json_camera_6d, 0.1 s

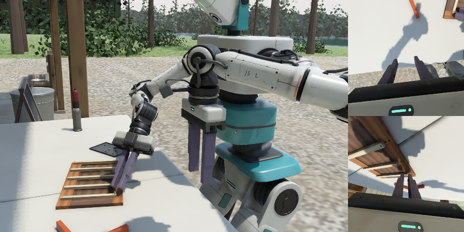R -169 207 973, -30 85 -44, 93 15 -34, 13. L 60 129 750, -2 96 26, -37 -25 90, 56. Base. Camera 1257, 2 -97 -26
{"right": {"position": [-0.169, 0.207, 0.973], "rotation": [0.220, 0.508, 0.833, 0.929, 0.150, -0.337], "gripper": 0.013}, "left": {"position": [0.060, 0.129, 0.750], "rotation": [-0.930, 0.080, -0.358, -0.367, -0.252, 0.896], "gripper": 0.056}, "base": [0.000, 0.000, 0.000]}

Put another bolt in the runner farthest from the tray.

{"right": {"position": [-0.170, 0.187, 0.990], "rotation": [0.302, 0.471, 0.829, 0.918, 0.092, -0.386], "gripper": 0.013}, "left": {"position": [0.060, 0.129, 0.750], "rotation": [-0.930, 0.080, -0.358, -0.367, -0.251, 0.896], "gripper": 0.056}, "base": [0.000, 0.000, 0.000]}
